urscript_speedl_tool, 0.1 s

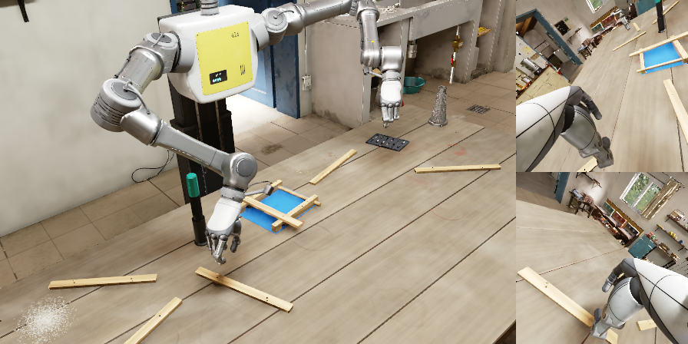R -133 773 915, -3 100 -4, -48 -5 -88, 21, tips 15 25 122, 17 77 123, 7 47 81, -11 43 71. L 400 695 1488, 0 100 0, 16 0 99, 23, tips 15 -24 122, 17 -78 124, 7 -47 80, -11 -44 71. Base. Camera 876, -4 50 87, 100 7 0

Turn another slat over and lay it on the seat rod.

speedl(in_tool([0.017, 0.004, 0.097, 0.02, -0.02, 0.38]), a=5) # right
rq_move(204) # right
set_thumb([0.000, 0.000, 0.000]) # right
set_index([0.000, 0.000, 0.000]) # right
set_middle([0.000, 0.000, 0.000]) # right
set_ring([0.000, 0.000, 0.000]) # right
speedl(in_tool([-0.056, -0.016, -0.046, 0.06, 0.00, -0.68]), a=5) # left
rq_move(199) # left
set_thumb([0.000, 0.000, 0.000]) # left
set_index([0.000, 0.000, 0.000]) # left
set_middle([0.000, 0.000, 0.000]) # left
set_ring([0.000, 0.000, 0.000]) # left
set_base([0.000, 0.000, 0.00])
